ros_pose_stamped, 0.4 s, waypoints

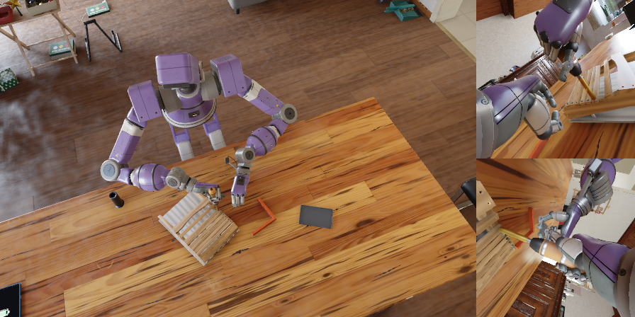R 529 -39 956, 91 15 -37, -18 98 -5, 0, tips 66 96 78, 21 32 75, 5 28 62, -11 27 52. L 499 41 866, 39 -22 -89, -77 45 -45, 2, tips 18 -34 106, 18 -60 108, 7 -43 74, -10 -40 66. Base. Camera 1224 -98 2397, -52 12 -84, 34 94 -7
right_pose: {position: {x: 0.5294, y: -0.0385, z: 0.9563}, orientation: {x: -0.091, y: 0.824, z: 0.031, w: 0.559}}
right_gripper: {position: 0.0000}
right_thumb: {thumb_x: 0.0661, thumb_y: 0.0956, thumb_z: 0.0784}
right_index: {index_x: 0.0212, index_y: 0.0315, index_z: 0.0749}
right_middle: {middle_x: 0.0049, middle_y: 0.0283, middle_z: 0.0617}
right_ring: {ring_x: -0.0115, ring_y: 0.0275, ring_z: 0.0524}
left_pose: {position: {x: 0.4989, y: 0.0408, z: 0.8658}, orientation: {x: -0.485, y: 0.843, z: -0.201, w: 0.118}}
left_gripper: {position: 0.0021}
left_thumb: {thumb_x: 0.0177, thumb_y: -0.0344, thumb_z: 0.1062}
left_index: {index_x: 0.0181, index_y: -0.0596, index_z: 0.1082}
left_middle: {middle_x: 0.0065, middle_y: -0.0433, middle_z: 0.0736}
left_ring: {ring_x: -0.0100, ring_y: -0.0402, ring_z: 0.0659}
base: {forward: 0.0000, left: 0.0000, turn_left: 0.000}

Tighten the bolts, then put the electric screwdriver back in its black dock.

right_pose: {position: {x: 0.5298, y: -0.0393, z: 0.9517}, orientation: {x: -0.090, y: 0.822, z: 0.030, w: 0.561}}
right_thumb: {thumb_x: 0.0644, thumb_y: 0.0955, thumb_z: 0.0799}
right_index: {index_x: 0.0209, index_y: 0.0315, index_z: 0.0694}
right_middle: {middle_x: 0.0057, middle_y: 0.0302, middle_z: 0.0591}
right_ring: {ring_x: -0.0115, ring_y: 0.0297, ring_z: 0.0502}
left_pose: {position: {x: 0.4993, y: 0.0408, z: 0.8656}, orientation: {x: -0.485, y: 0.843, z: -0.201, w: 0.118}}
left_gripper: {position: 0.0020}
left_thumb: {thumb_x: 0.0177, thumb_y: -0.0345, thumb_z: 0.1062}
left_index: {index_x: 0.0181, index_y: -0.0594, index_z: 0.1081}
left_middle: {middle_x: 0.0065, middle_y: -0.0435, middle_z: 0.0738}
left_ring: {ring_x: -0.0100, ring_y: -0.0401, ring_z: 0.0654}
base: {forward: 0.0000, left: 0.0001, turn_left: 0.000}
